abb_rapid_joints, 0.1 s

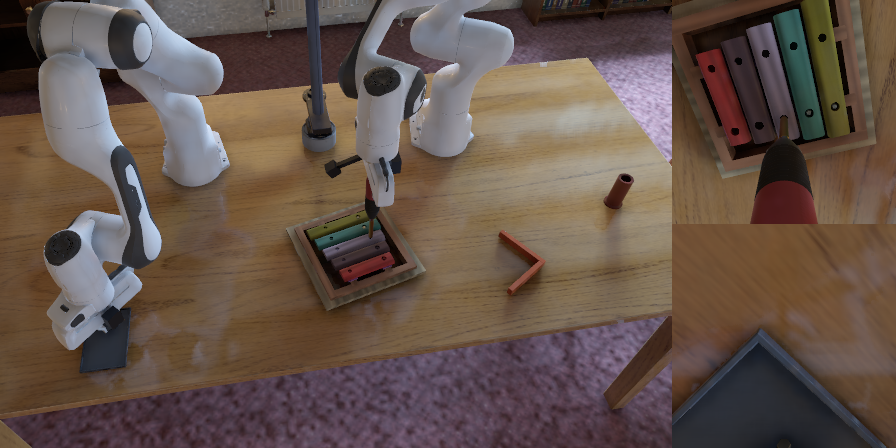R joints -22 31 -1 131 1 18 -68, 539 -554 15, 0 0 -100, -71 71 0, 11. L joints 29 -6 11 143 2 43 -52, 413 67 223, 0 0 -100, -100 0 0, 35. Camera 1261 -161 1137, -63 11 -77, 16 99 0
T_ROB_R: MoveAbsJ [-21.5,31.0,-0.6,131.2,1.1,17.9,-68.3], vmax, fine, tool0;
T_ROB_R: g_MoveTo 10.9;
T_ROB_L: MoveAbsJ [28.5,-6.0,11.2,143.2,1.8,42.5,-51.6], vmax, fine, tool0;
T_ROB_L: g_MoveTo 35.1;

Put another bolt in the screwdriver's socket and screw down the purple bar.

T_ROB_R: MoveAbsJ [-21.6,31.2,-0.5,131.2,1.1,17.7,-68.3], vmax, fine, tool0;
T_ROB_R: g_MoveTo 0.0;
T_ROB_L: MoveAbsJ [28.5,-6.0,11.2,143.3,1.6,42.5,-51.5], vmax, fine, tool0;
T_ROB_L: g_MoveTo 25.3;
